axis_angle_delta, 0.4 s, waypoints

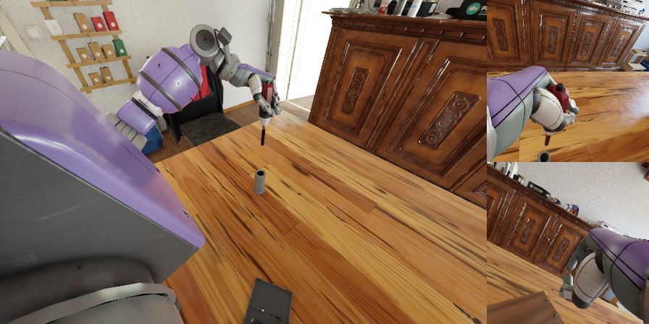R 540 -350 302, 52 13 -85, 85 0 52, 2, tips 18 34 107, 18 59 108, 6 43 74, -10 41 66. L 478 374 331, -3 -69 -72, -100 1 4, 0, tips 15 -41 123, 25 -49 125, 6 -44 120, -11 -43 55. Base. Head 52 42. Camera 138 66 562, 46 59 -67, 79 -62 0

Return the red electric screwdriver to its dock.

right position: 0.0 0.0 0.0; thumb: 0.0 0.0 0.0; index: 0.0 0.0 0.0; middle: 0.0 0.0 0.0; ring: 0.0 0.0 0.0
left position: -0.1 0.0 -7.1; rotation: -0.48 -0.69 0.54 0.1; thumb: -0.4 -2.7 -1.3; index: -0.5 1.1 -0.5; middle: -0.2 1.3 -1.1; ring: 0.0 0.0 0.1
base: 0.0 0.0 0.0
head: -0.2 0.0
